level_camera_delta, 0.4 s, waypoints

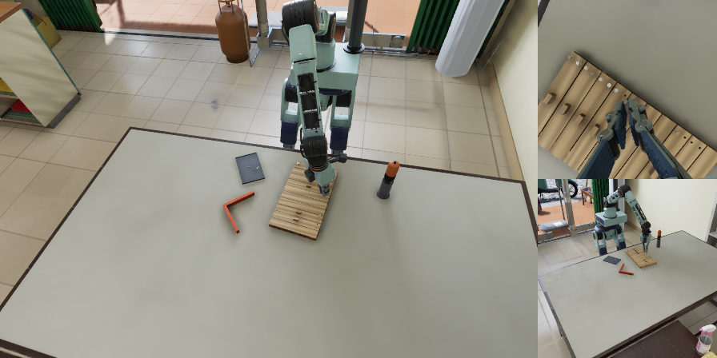R 130 967 665, 16 98 9, 48 0 -88, 6. Base. Camera 1025, -6 80 60, 100 8 0

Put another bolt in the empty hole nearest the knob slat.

R505507503500500500499
